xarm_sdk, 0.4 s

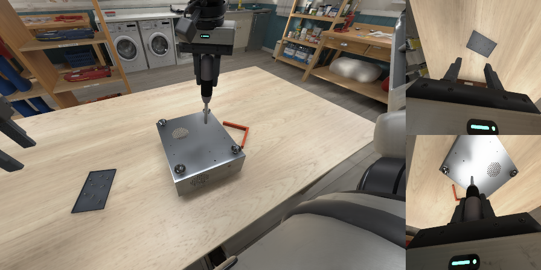R 432 -216 334, 10 -8 -99, 62 78 0, 31. L 441 205 269, 0 0 -100, 100 -10 0, 52. Base. Head -27 45. Camera 112 -38 500, 63 -33 -71, -46 -89 0
right.set_servo_cartesian([432.2, -216.0, 334.3, 179.8, 7.4, 141.3])
right.set_gripper_position(240)
left.set_servo_cartesian([440.7, 205.4, 268.6, -179.8, 0.1, 84.5])
left.set_gripper_position(405)
base.move(0.0, 0.0, 0.0)
head.move(-27.4, 45.1)

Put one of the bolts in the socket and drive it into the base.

right.set_servo_cartesian([432.0, -215.9, 335.3, 179.8, 7.4, 141.3])
right.set_gripper_position(5)
left.set_servo_cartesian([446.2, 203.7, 253.6, -179.8, 0.1, 84.5])
base.move(0.1, 0.0, 0.0)
